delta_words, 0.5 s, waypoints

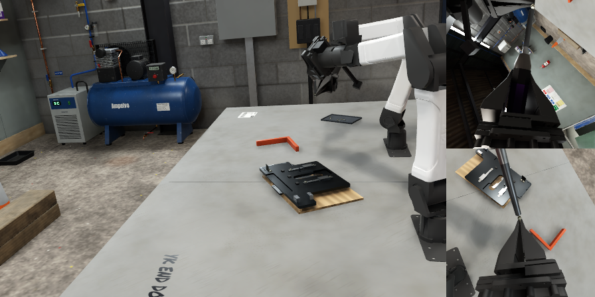R 284 319 1436, -52 71 -47, -83 -29 48, 2. L 256 224 1337, -49 12 86, -67 58 -46, 30. Camera 540, -3 32 95, 100 10 0

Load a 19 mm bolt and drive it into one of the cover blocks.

R up 2 near 1 tipleft 1 close 2 L down 1 close 10
